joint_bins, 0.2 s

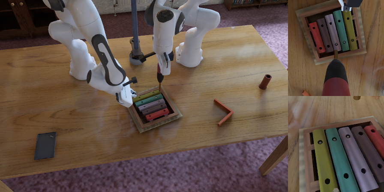R joints -2 14 33 150 105 37 20, 381 -71 94, 0 78 -63, 100 0 0, 2. L joints 29 -14 11 137 3 57 -53, 414 66 315, 0 0 -100, -100 0 0, 35. Camera 1261 -161 1137, -63 11 -77, 16 99 0

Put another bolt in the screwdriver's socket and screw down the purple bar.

104 134 111 126 102 171 120 0 130 135 131 117 127 133 134 81
